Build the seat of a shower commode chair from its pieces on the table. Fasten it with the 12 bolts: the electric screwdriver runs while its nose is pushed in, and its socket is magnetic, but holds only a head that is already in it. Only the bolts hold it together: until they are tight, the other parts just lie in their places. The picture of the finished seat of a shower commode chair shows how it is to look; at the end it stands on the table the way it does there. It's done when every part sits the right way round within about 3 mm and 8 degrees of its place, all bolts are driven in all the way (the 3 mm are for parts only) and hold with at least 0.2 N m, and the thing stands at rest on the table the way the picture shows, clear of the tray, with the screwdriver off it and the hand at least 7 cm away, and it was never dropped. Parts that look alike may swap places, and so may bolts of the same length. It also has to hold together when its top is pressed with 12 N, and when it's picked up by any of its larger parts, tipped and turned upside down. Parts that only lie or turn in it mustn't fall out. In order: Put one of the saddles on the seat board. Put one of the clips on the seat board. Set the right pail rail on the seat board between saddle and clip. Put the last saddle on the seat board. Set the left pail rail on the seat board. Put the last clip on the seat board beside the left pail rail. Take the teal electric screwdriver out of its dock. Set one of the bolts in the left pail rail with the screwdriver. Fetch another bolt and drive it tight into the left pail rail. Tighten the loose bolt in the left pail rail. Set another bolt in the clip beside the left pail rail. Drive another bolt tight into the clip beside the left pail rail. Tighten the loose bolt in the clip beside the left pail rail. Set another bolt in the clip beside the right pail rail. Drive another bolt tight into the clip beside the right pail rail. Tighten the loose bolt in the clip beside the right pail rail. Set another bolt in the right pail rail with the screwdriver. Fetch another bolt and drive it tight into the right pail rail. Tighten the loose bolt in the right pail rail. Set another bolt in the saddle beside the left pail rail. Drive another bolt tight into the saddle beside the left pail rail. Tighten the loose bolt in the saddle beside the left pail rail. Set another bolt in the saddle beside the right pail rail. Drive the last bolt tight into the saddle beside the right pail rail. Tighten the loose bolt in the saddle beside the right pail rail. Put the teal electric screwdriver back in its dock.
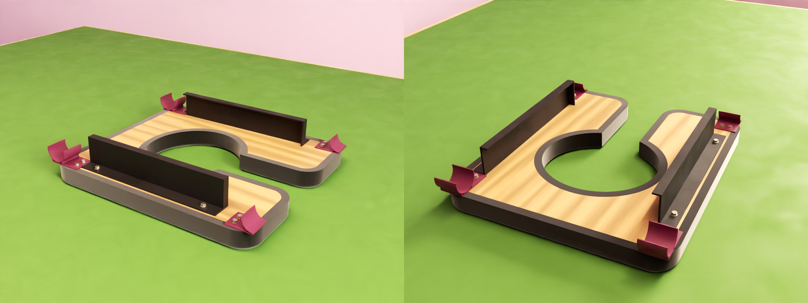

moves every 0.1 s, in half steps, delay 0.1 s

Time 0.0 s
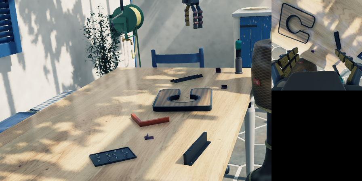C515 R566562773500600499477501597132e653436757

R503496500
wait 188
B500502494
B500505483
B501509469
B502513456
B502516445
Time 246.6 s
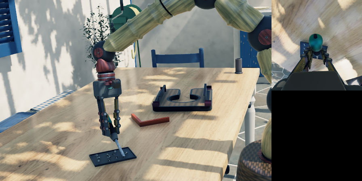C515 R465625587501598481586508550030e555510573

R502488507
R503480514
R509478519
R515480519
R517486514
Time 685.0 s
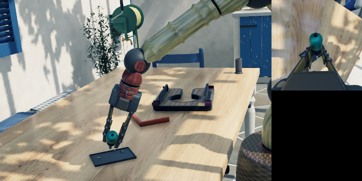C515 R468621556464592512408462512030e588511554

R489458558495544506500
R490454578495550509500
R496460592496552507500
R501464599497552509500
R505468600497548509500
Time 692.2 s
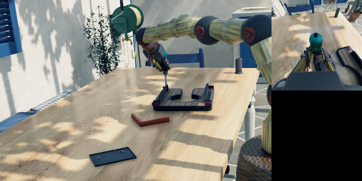C515 R526607754534567567589500455030e564548623

R504498496
R504498498
R503500500
hold
R503496497
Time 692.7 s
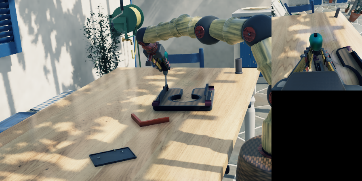C515 R526607754534567566589500455030e564548624

R503496497
hold
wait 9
R503498500
hold
R503500500
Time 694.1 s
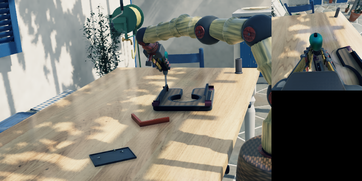C515 R526607755533567566589500455030e564547624

R503498500
R501498501
hold
hold
hold
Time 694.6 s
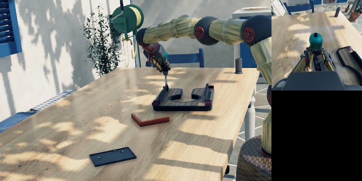C515 R526608755534567566589500455030e564548624

hold
R501490496
R501492496
hold
hold
hold
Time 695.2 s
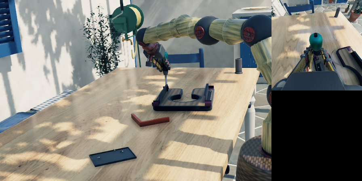C515 R526607755534567566589500455030e564548624

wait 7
R498494496
hold
R498496496
hold
hold
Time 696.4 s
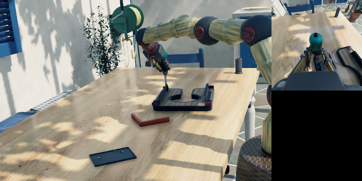C515 R526607755534567566589500455030e564548624

R501494496
R501496496
hold
hold
R500496497
R501498496
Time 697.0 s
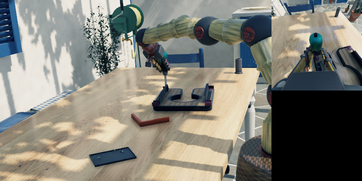C515 R526608755534567566589500455030e564548624

hold
R501498496
hold
R501500499
hold
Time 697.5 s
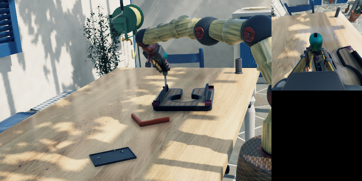C515 R526608755534566567589500455030e563548624

R501494496
R503494497
hold
hold
hold
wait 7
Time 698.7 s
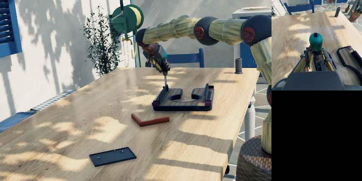C515 R526608755534567566589500455030e564548624

hold
R503496497
R501496499
R503498500
hold
R501498499
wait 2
R500498497
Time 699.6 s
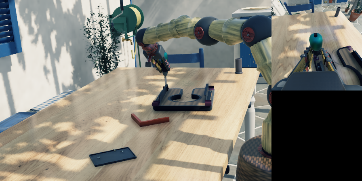C515 R526608755534567566589500455030e563548624

R501498496
R504498496
R506498497
R506498500
R504500501
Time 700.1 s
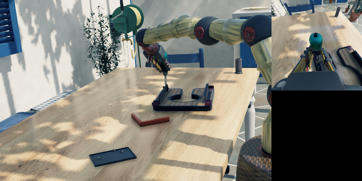C515 R526608755533567567589501455030e564548624

hold
R501500499
R500498497
hold
R504498498
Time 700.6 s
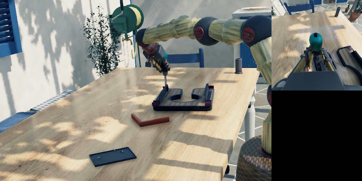C515 R526608755534567566589500455030e563548624

hold
hold
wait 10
R503500497
R501502496
R501504496
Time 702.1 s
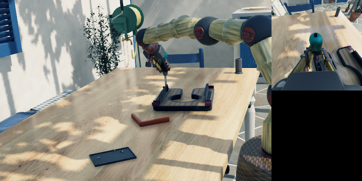C515 R526608755533567566589500455030e564548624

R503506497
R503506497
R503506497
hold
hold
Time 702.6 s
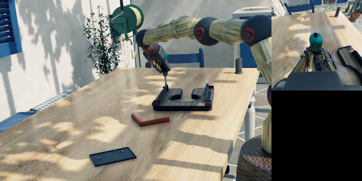C515 R526609755534566567589501455030e563549624

hold
hold
hold
hold
R504502496
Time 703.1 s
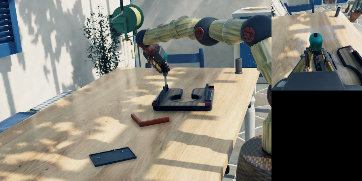C515 R526609755534566567589500455030e563549624

R503498497
R503494497
hold
hold
R503498497
